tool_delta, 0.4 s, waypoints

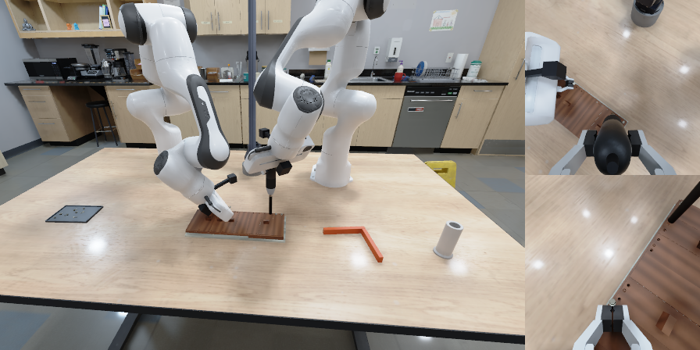R -132 496 705, 54 78 31, 50 0 -87, 2. L 24 338 689, -27 84 46, 87 0 50, 33. Camera 532, -1 46 89, 100 1 0

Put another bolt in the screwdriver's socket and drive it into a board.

R498499501500500500499 L499501503500500500468
